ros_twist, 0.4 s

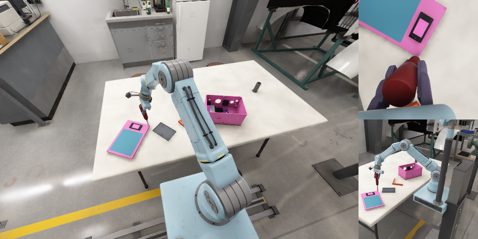R 642 249 952, -4 40 -92, 98 17 3, 34. Base. Camera 14 165 1566, 61 -16 -78, -25 -97 0

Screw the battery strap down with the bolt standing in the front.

twist: {linear: {x: -0.010, y: 0.008, z: 0.000}, angular: {x: -0.02, y: 0.03, z: 0.66}}
gripper: {position: 0.025}
cmd_vel: {linear: {x: 0.000, y: 0.000}, angular: {z: 0.000}}
